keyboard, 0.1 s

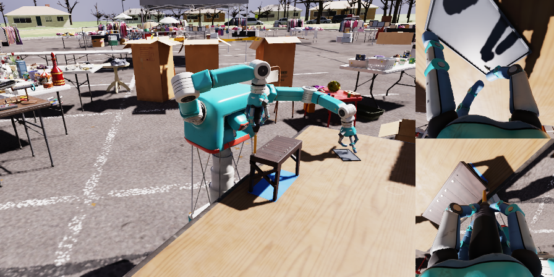R 189 390 1112, -1 100 -1, -81 -1 59, 28, tips 0 -20 122, 21 0 123, 0 21 122, -20 0 122. L 794 687 1515, 19 98 -1, -98 19 4, 10, tips 0 12 111, 90 0 114, 0 -12 111, -96 0 109. Base. Camera 722, -1 38 93, 100 2 0

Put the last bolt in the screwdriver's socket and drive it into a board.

R> f2 s1 x15 L> a1 f6
